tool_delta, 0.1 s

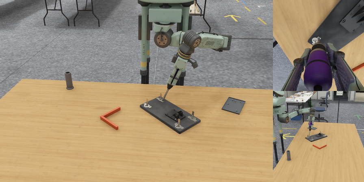R 189 625 1216, -30 95 13, -25 5 -97, 36. Base. Camera 788, 0 50 87, 100 1 0

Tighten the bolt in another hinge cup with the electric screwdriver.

R519502499501485500484 B500500500
